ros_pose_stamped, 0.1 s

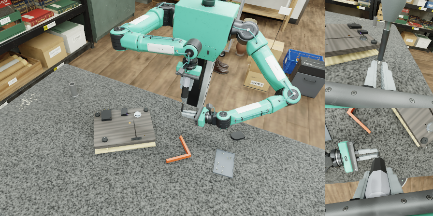R 488 60 1054, 0 0 -100, 8 -100 0, 32. L 491 77 877, 0 -98 -22, -100 0 0, 9. Base. Camera 1359 272 1751, -67 -25 -69, -40 91 6
right_pose: {position: {x: 0.4885, y: 0.0598, z: 1.0538}, orientation: {x: -0.999, y: -0.043, z: 0.000, w: 0.000}}
right_gripper: {position: 0.0323}
left_pose: {position: {x: 0.4912, y: 0.0772, z: 0.8766}, orientation: {x: 0.552, y: -0.553, z: 0.440, w: 0.442}}
left_gripper: {position: 0.0094}
base: {forward: 0.0000, left: 0.0000, turn_left: 0.000}

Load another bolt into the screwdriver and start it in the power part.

right_pose: {position: {x: 0.4881, y: 0.0601, z: 1.0552}, orientation: {x: -0.999, y: -0.042, z: -0.001, w: 0.001}}
right_gripper: {position: 0.0221}
left_pose: {position: {x: 0.4969, y: 0.1064, z: 0.8761}, orientation: {x: 0.531, y: -0.593, z: 0.450, w: 0.406}}
left_gripper: {position: 0.0097}
base: {forward: 0.0000, left: 0.0001, turn_left: 0.000}
